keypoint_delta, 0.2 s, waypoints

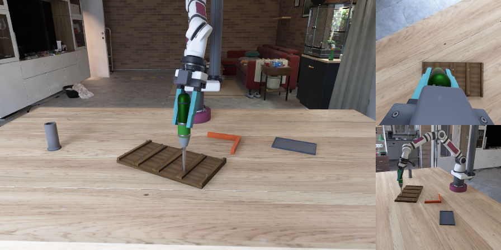R -14 239 685, -18 95 -26, -83 0 56, 35. Camera 410, 0 34 94, 100 0 0

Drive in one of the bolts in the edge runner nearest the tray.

R534509529464486482480482471
